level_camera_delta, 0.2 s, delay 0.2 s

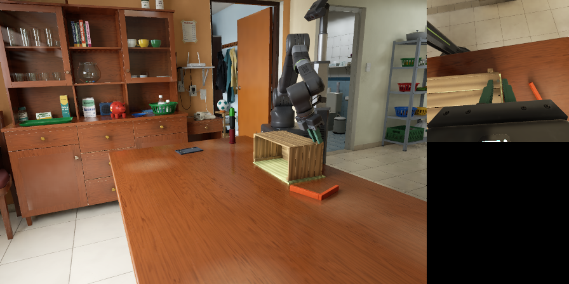R 426 276 1141, 45 88 16, 33 1 -94, 20. Base. Camera 1210, -1 23 97, 100 3 0

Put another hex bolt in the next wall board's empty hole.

R500486501 B500500500
